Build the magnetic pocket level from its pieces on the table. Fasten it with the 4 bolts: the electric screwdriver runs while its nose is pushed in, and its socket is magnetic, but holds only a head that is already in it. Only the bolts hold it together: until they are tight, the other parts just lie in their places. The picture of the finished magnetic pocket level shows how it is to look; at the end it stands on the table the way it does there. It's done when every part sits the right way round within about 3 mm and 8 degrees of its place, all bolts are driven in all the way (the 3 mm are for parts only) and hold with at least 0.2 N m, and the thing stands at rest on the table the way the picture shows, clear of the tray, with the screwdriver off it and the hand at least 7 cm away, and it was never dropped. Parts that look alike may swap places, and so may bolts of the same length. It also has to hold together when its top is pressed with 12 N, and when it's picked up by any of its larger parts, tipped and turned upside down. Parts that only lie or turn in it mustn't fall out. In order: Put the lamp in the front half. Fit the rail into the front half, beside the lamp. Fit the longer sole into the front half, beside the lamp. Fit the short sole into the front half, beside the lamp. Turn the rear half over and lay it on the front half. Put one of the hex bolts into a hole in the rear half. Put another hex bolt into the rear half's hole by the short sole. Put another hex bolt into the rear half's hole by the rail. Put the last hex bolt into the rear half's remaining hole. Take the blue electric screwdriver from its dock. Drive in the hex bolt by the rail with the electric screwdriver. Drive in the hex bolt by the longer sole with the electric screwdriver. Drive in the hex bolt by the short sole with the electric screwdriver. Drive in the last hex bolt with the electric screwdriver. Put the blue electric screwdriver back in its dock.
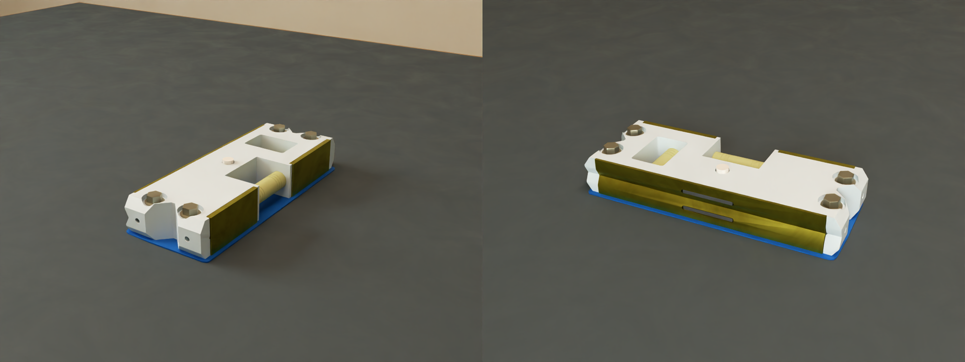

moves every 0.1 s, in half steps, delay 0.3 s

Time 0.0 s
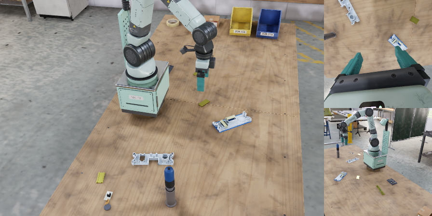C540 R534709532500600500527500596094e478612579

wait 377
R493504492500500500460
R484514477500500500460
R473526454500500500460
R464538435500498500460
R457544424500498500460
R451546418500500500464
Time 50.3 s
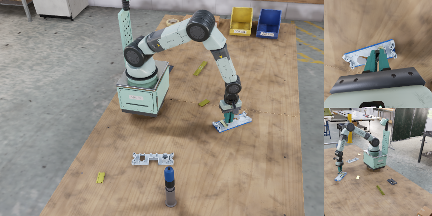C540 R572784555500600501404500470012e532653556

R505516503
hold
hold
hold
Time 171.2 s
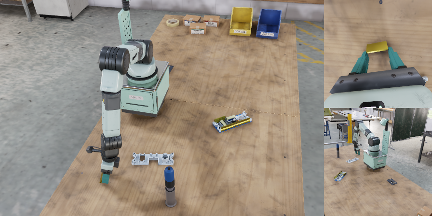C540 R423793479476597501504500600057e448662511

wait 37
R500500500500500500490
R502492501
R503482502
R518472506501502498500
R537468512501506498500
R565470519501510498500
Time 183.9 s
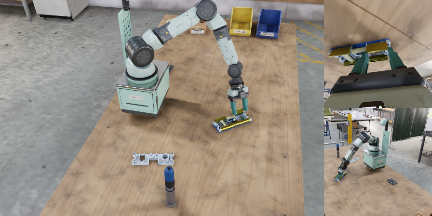C540 R588788573514593466592501539056e543666621

R499506502
hold
R500504500
R500506500
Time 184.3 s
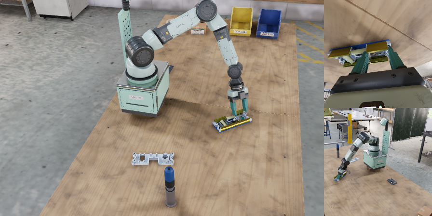C540 R588789573514593466592500539056e543668622

R500506500
R500500500
hold
hold
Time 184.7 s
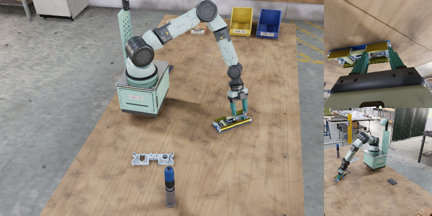C540 R588790573514593466592500539056e543668621

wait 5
R501500498
R502500497
R502500497
hold
R501500498
hold
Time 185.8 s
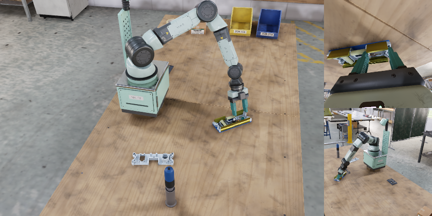C540 R589790573514593466592501539056e543668621

R500502500
R500504500503500499500
R500502500504500500500
R500500500503500502500
hold
R499500502502500501500
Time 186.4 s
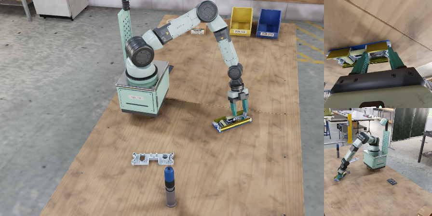C540 R589790572514593467592500539056e544668620

hold
hold
hold
R500500500500498500509
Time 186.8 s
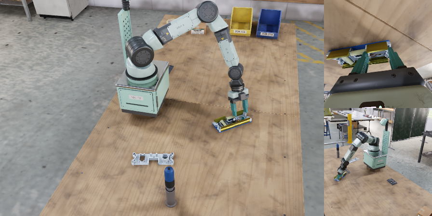C540 R589790572513594468592500539056e544667618

hold
hold
R500500500502500501509
hold
hold
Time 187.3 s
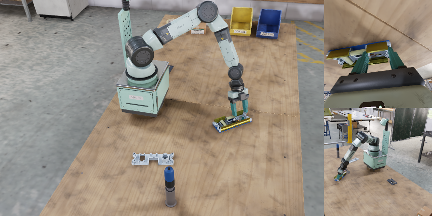C540 R589790572513594469592500539057e544667618

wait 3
R500500500500500500514
R500500500500500500512
hold
hold
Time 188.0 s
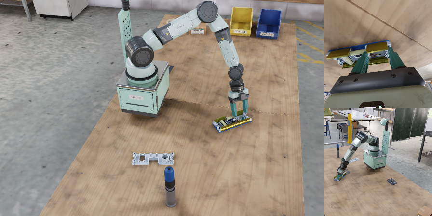C540 R589790572513594469592500539057e544667618

hold
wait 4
R502494501
R501488503
R500478500
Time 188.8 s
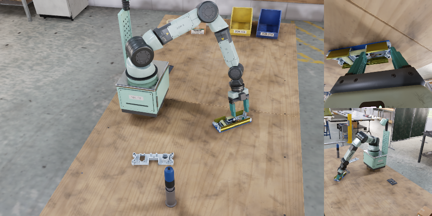C540 R589790572513594469592500539069e544667618

R501470498
R501470498
R501478498
hold
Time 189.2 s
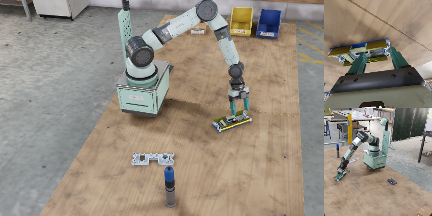C540 R589786573513594469592500539069e543665618

R500496500
hold
hold
hold
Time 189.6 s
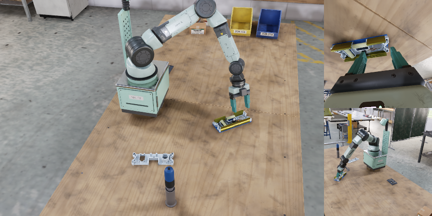C540 R589782572513594469592500539069e541662618

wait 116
R500496500
R500484500
R492474498500500500515
R462474485504494500500
R432480474509488501500
R413490470512484500500
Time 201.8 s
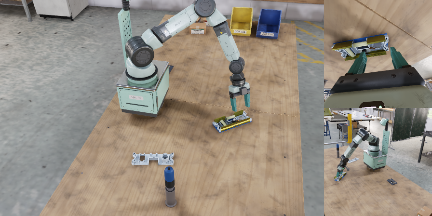C540 R589780572513594469592500539069e541660618

R402498470513482501500
R400504469513482501500
R399504462514480499500
R405502449514478499500
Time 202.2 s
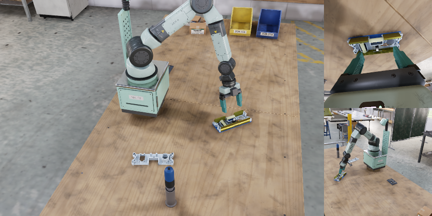C540 R574777567516596477588497548084e537648605

R413500440514476499500
R419506432514474499500
R427510427513474498500
R428508425510476499500
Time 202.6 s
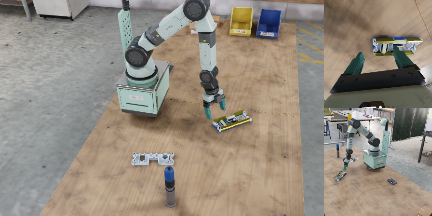C540 R550777556519598491578490562084e526640566

R426504429507476500500
R419506429503478499500
R414508429501478498500
R415508432503478499500
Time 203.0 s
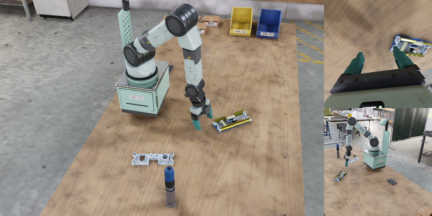C540 R536779542521598501566485574084e512641544

R418506438502480501500
R410506443497480501500
R401506447496480500500
R397504454495480501500
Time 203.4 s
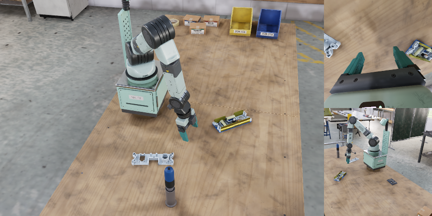C540 R518780528521598507552483584084e490643526

R399502459495480501500
R398504461495478501500
R402506466495478501500
R399506471491478504500
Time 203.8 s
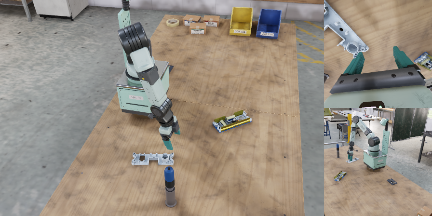C540 R494781516520598507536486592084e460645519

R395506473488476505500
R394506475488474505500
R398508477491476504500
R414516480491482504500
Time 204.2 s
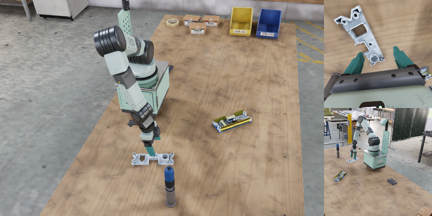C540 R475782510517598504522492597084e445647520

R436526486494488503500e459522504
R467528492
R489526498499498502500
R500514500
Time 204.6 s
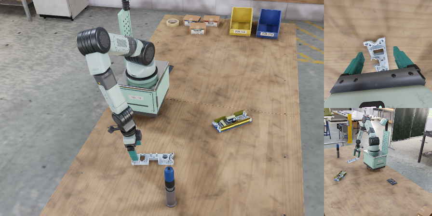C540 R454786505514599500505500600084e426651525

hold
R500500500
hold
hold
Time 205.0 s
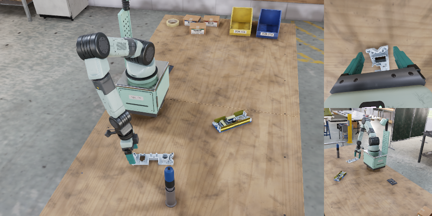C540 R452789505514599499504500600084e427653523

hold
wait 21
R500504500
R500506500
R501508498
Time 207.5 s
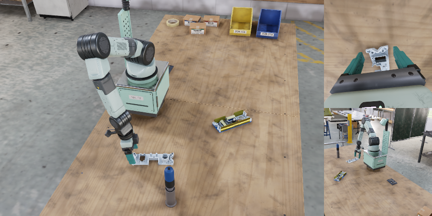C540 R453789505514599499504500600084e428653522

R501510498
R501510498
R501510498
R503510499500498500500
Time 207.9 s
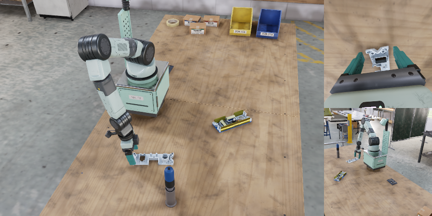C540 R453791505514599499504500600084e429654521

R502510501
R499510502
R499510502
R500508500
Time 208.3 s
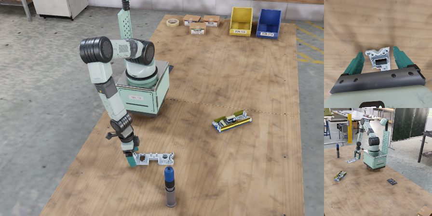C540 R453793505514599500504500600084e430656519

R500506500
R500504500
R500504500
R498506499
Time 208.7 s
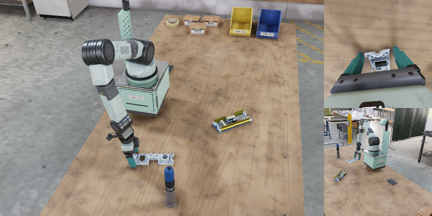C540 R453795505514599500504500600084e432657518

R498506499
R500500500
hold
hold
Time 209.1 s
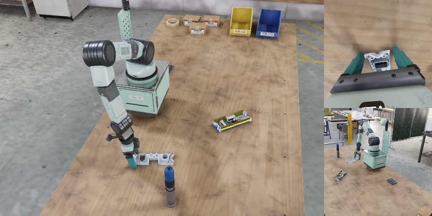C540 R453796505514599500503500600084e433658517

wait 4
R500500500500500500460
R500500500500500500460
R500500500500500500460
R500500500500500500460
R500500500500500500490
R500500500500500500490
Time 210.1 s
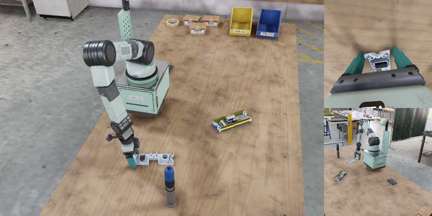C540 R453796505514599500504500600068e433658517

R500500500500500500490
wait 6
R500494500
R502488501
R501480503501502505500
R501470505502504513500
R503460506503506523500
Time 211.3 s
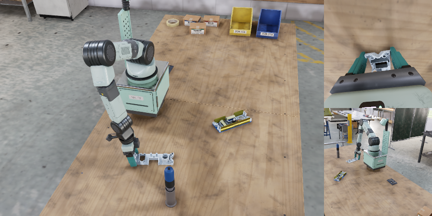C540 R453795505513599500504500600068e433657517

R503452506502508532500
R502448508503510534500
R502444508504510537500
R502444508506512538500
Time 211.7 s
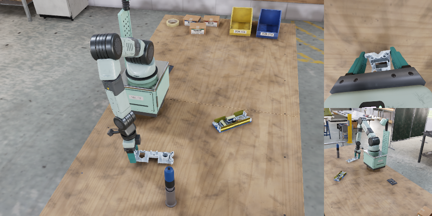C540 R453789506504600500506499600068e444650518

R505446507507512536500
R506448506507510536500
R506452506508510535500
R503452506507510536500
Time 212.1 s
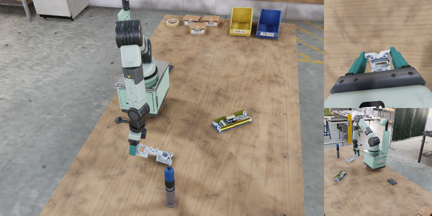C540 R453778507477597504515500599068e464641523

R503454506508510535500
R503456506509510536500
R505460507511510537500
R505462507511510537500
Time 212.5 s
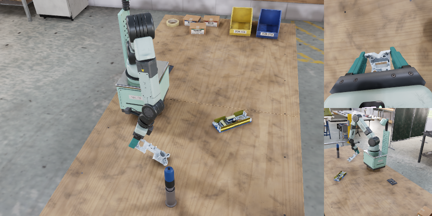C540 R455765509450586512523500597068e477638528

R506464506512512535500
R504468505512512535500e529532482
R504470505512510535500
R504476505513510533500
